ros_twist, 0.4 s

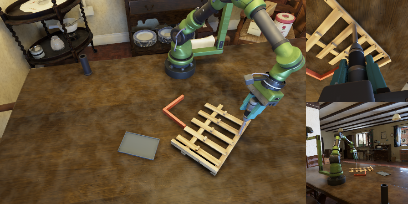R 459 137 917, 6 -31 -95, 98 18 0, 34. Camera 884 -242 1508, -66 6 -74, 14 99 -4

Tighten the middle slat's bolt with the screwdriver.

twist: {linear: {x: 0.017, y: -0.013, z: 0.006}, angular: {x: 0.09, y: 0.10, z: 0.00}}
gripper: {position: 0.000}
